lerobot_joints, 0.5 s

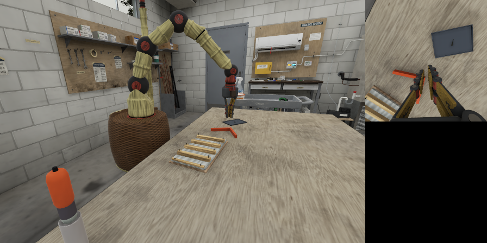R joints -28 18 28 91 -1 43 79, 539 264 852, 0 -1 -100, 77 64 -1, 11. Torso joints 137. Base. Camera 712 -817 1141, -41 86 -29, 91 42 -3
{"j1.pos": -27.6, "j2.pos": 18.1, "j3.pos": 27.7, "j4.pos": 91.2, "j5.pos": -0.9, "j6.pos": 43.2, "j7.pos": 78.6, "grip.pos": 8, "t1.pos": 136.8, "forward.pos": 0.0, "left.pos": 0.0, "turn_left.pos": 0.0}

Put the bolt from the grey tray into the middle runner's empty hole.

{"j1.pos": -34.8, "j2.pos": 28.6, "j3.pos": 25.0, "j4.pos": 79.8, "j5.pos": -0.1, "j6.pos": 46.2, "j7.pos": 98.9, "grip.pos": 8, "t1.pos": 136.8, "forward.pos": 0.0, "left.pos": 0.0, "turn_left.pos": 0.0}
